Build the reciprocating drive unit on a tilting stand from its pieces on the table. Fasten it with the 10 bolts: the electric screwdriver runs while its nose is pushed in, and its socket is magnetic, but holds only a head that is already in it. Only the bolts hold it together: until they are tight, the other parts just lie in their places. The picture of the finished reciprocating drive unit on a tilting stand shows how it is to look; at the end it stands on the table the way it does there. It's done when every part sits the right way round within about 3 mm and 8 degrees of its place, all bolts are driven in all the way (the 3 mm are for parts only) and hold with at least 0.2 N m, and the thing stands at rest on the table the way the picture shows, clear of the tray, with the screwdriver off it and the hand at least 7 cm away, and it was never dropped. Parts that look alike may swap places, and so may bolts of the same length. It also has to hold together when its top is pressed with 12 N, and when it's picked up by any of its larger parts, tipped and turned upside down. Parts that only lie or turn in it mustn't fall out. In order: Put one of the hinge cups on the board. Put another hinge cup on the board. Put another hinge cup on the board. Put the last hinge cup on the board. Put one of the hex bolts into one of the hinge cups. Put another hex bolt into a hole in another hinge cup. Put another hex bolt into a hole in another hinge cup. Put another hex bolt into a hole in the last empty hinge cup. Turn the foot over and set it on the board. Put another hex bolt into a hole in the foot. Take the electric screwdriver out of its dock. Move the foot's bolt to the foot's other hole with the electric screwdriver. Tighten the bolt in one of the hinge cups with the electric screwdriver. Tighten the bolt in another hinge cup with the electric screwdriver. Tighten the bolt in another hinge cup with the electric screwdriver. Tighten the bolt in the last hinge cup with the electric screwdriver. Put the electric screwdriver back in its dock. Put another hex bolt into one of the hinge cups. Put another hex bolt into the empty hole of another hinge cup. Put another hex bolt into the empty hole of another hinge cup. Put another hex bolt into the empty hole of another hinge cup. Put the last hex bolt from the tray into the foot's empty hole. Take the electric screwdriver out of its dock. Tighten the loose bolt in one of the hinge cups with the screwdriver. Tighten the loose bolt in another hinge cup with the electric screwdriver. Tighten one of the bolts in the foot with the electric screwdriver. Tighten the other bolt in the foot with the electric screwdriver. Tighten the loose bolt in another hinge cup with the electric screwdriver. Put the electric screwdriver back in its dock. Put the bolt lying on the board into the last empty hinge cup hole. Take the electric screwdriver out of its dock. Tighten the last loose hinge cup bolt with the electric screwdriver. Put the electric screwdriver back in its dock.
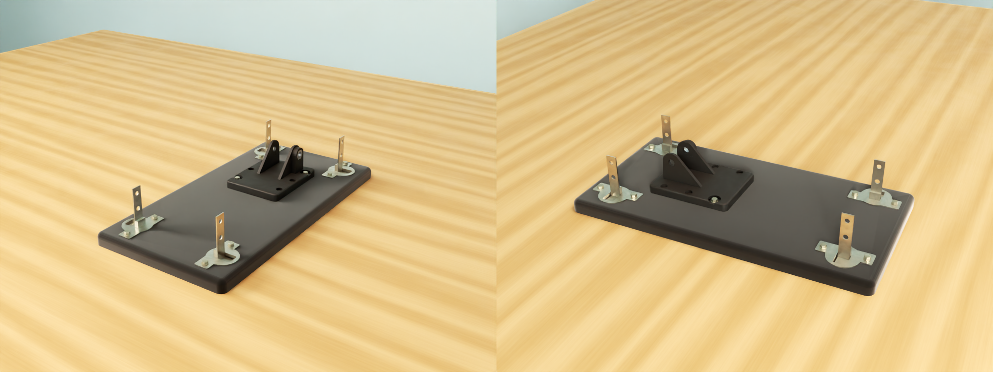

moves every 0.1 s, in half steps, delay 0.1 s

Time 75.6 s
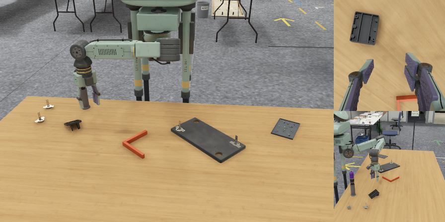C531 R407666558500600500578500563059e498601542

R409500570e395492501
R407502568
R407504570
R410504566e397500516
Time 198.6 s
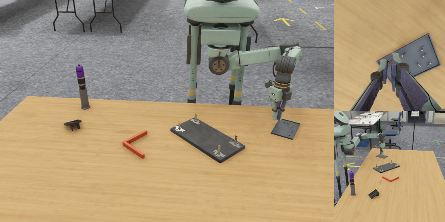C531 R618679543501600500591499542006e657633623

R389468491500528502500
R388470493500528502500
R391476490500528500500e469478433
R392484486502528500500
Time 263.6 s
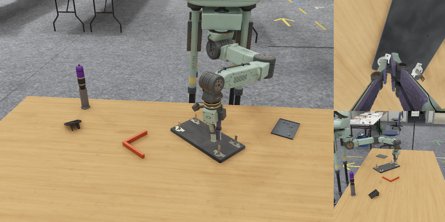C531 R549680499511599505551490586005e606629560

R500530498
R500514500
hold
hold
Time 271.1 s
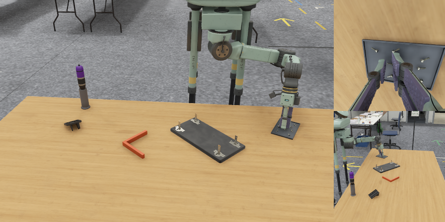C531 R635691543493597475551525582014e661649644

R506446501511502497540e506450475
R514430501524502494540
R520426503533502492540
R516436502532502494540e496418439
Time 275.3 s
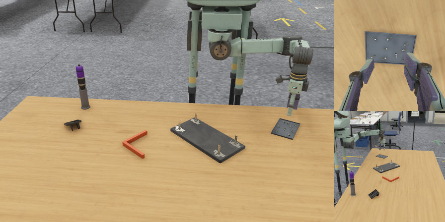C531 R638672544500600500537500593044e661627629

R498518501500436500467
R500516502500434500500
R498518501500434500500e501500506
R498518501500434500500
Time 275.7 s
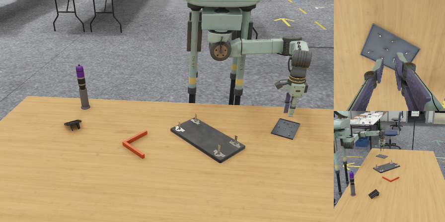C531 R638675544500600500498500600013e661627630

R498520501500434500500
R500520500498432500500
R500522502498434500500e501502504
R498520501500436500500
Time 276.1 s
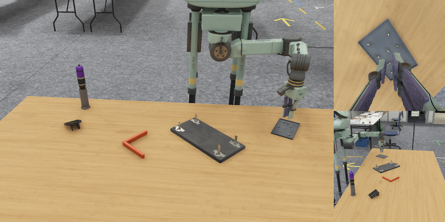C531 R638680544500600500452500588011e661628631

R496522499500442500500
R496528499500452500500
R499530498500468500500
R499530498500484500500
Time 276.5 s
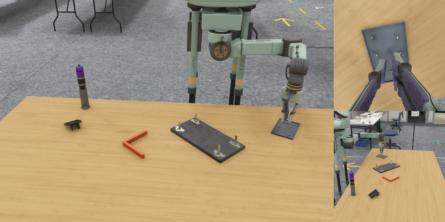C531 R637686544500600500421500562011e661631631

R500522498
R500512498
R500504500
hold
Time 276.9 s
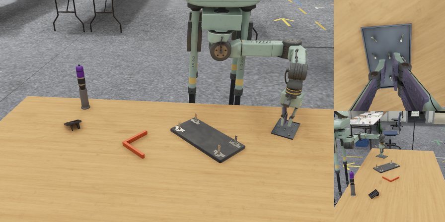C531 R637689544500600500420500560011e661632630

R500500500
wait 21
R500502500
R500508500500498500500e500498502
R500516502500496500500
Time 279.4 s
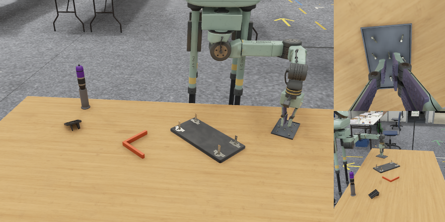C531 R637689544500600500420500560012e661632630

R499520504500494500500
R500516502
R500516502
R500510502
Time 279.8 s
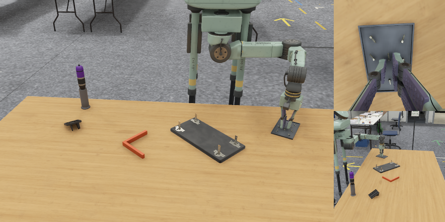C531 R637693544500600500418500558011e661634631

R500506500
hold
hold
R500500500500500500494
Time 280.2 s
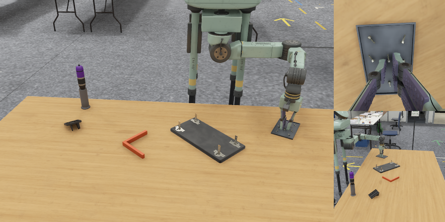C531 R637694544500600500418500558011e661634631

R500500500500500500494
R500500500500500500489
hold
hold
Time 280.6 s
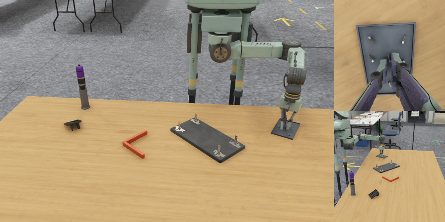C531 R637694544500600500418500558006e661634631

hold
hold
hold
hold
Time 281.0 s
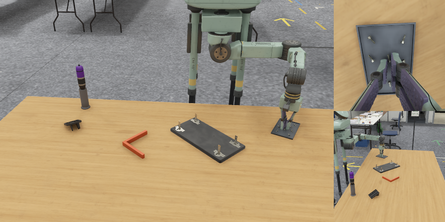C531 R637694544500600500418500558006e661634631

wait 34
R500496498
R500488498
R499472498
R494460499500504500500
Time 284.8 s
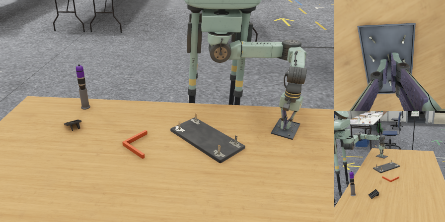C531 R637690544500600500419500558006e661633631

R484456498500518500500
R471460499500536500500
R457470498500552500500e496484484
R445478497500562500500
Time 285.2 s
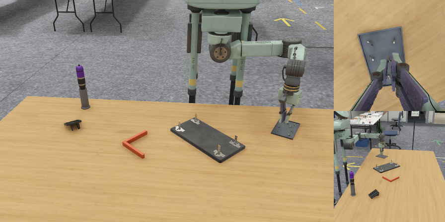C531 R632683544500600499433500574006e661630629

R439482497502568500500
R439482497501568502500e495494472
R439482495500570502500
R443480496500566500500
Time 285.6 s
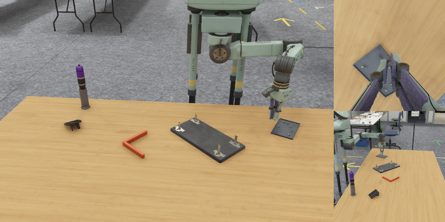C531 R619679543500600500476500597006e660628623

R441480496500566500500
R441480498500568500500e490494465
R441484498500568500500
R443482498500568500500
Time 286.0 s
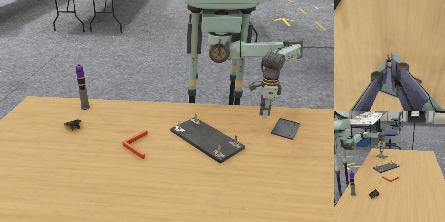C531 R606675543500600500530500596006e658628616

R443484496502568500500
R443484496502568500500e485496459
R439488495500568502500e484472465
R439494495500568502500e481464467
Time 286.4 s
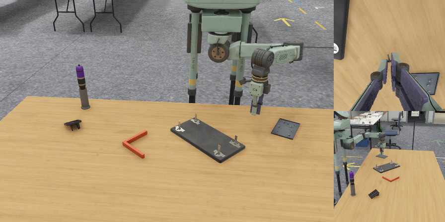C531 R594672542500600500571500571006e655626608

R437498497500568500500
R435500496500568500500
R435500494500568502500e477508453
R435502494500568502500
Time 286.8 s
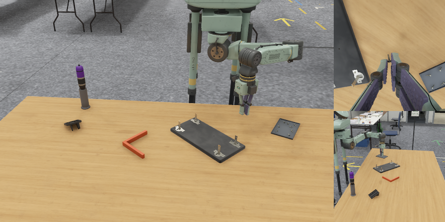C531 R582672541500600500594500535006e650624599

R439500495500568500500
R439498497500568500500
R437498497500568500500e466504453
R433500498500568500500
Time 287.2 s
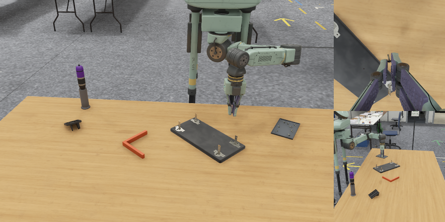C531 R569672541500600500599500487006e644626590

R435500496500566500500
R434498494500568502500e461504451
R437500495500568502500
R437500497500570500500e457494458
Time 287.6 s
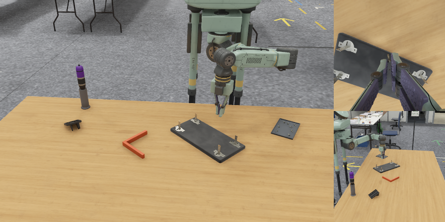C531 R555672540500600501578500438006e636626580

R437500497500568500500e457474465
R437496495500568500500e455472466
R435496496500568502500
R435502498500568502500
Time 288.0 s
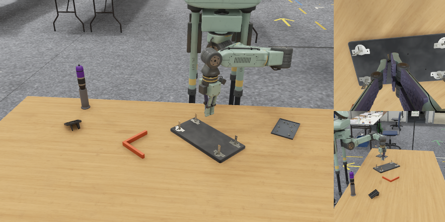C531 R543671539501600501546500411006e626623572

R435498496500568502500e447506462
R435498496500568500500
R437500495498568500500
R439502495498568501500e448506469
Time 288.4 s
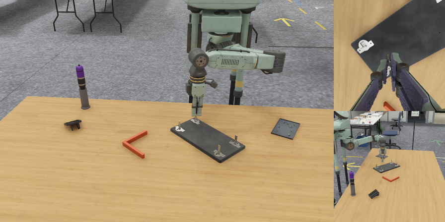C531 R528671539501600500493500400006e615625565

R442504494500568502500
R441504496500568500500
R439508495500570500500
R441508498498568501500e447506481
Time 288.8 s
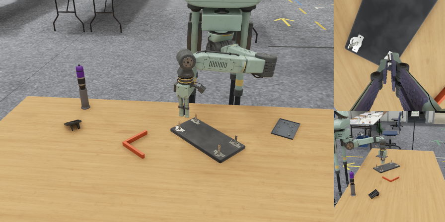C531 R516672538500600501447501415006e604627559

R441510498500568502500
R441512498500568500500
R437512497500568500500e442508484
R437516495498566501500
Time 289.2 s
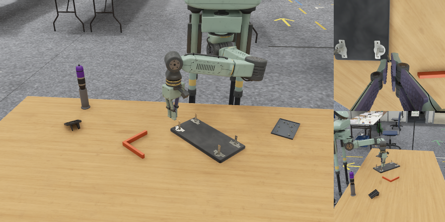C531 R504675537501600500414501449006e592629556

R439518497498568501500
R440518500500570502500e445508489
R440518500500568500500
R438516499500568502500
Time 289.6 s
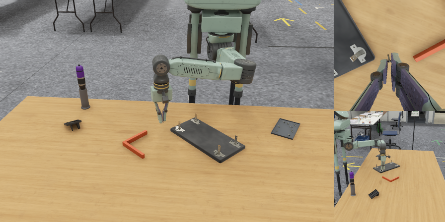C531 R493678537500600500401500490006e581630553

R439520497500568502500
R441516496498568501500e443504498
R445518497498564500500
R449520498498558500500
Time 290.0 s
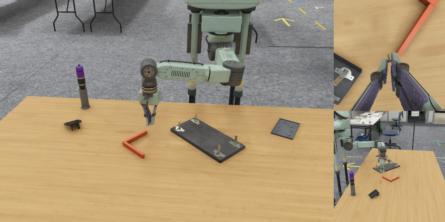C531 R479682537500600500409500541006e569633553

R461522499500542502500
R477526501500524502500
R490524500
R496518501500504500500
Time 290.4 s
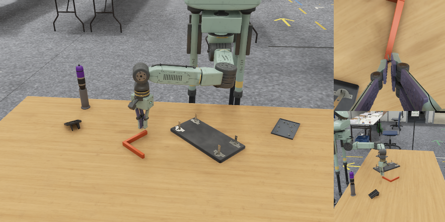C531 R475687537500600500417500555006e563635553

R500510500
hold
hold
hold
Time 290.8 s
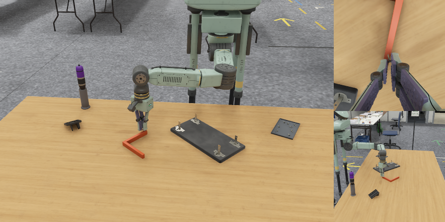C531 R475688537500600500417500556006e563636553

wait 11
R500502500
R502504500
R502506500
R502508500
hold
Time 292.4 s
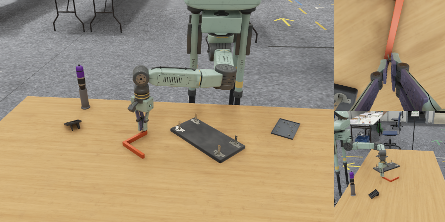C531 R475689537500600500417500556006e564637553

R500504500
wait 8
R500502498
R502502499
hold
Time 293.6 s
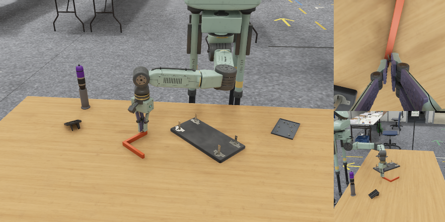C531 R475689537500600500417500556006e564637553

hold
hold
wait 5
R500500500500500500514
R500500500500500500506
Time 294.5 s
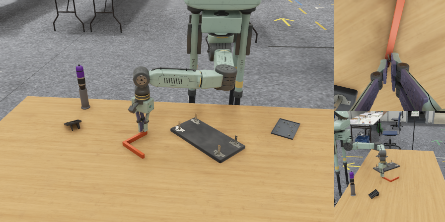C531 R476689537500600500417500556008e564637553

hold
hold
hold
R500498500
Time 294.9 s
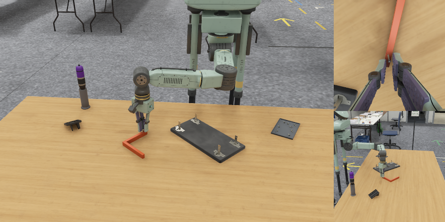C531 R476689537500600500417500556012e564637553

R500494500
R500482500
R498472500498500501500
R500472502486498507500
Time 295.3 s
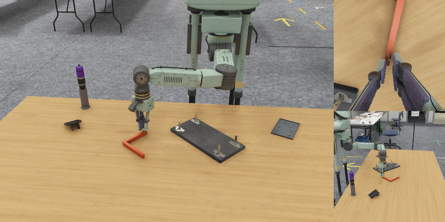C531 R475686537499600499417500556012e564636553

R501480506472496512500
R504492509456494520500e556484499
R504502509446494526500
R506506510441494531500
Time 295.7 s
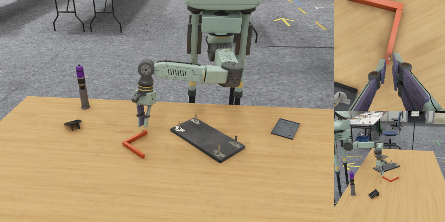C531 R476684538487595471415504552012e574633553

R505504512443494531500
R503504511442494533500
R501504511442496533500
R503504511442496533500
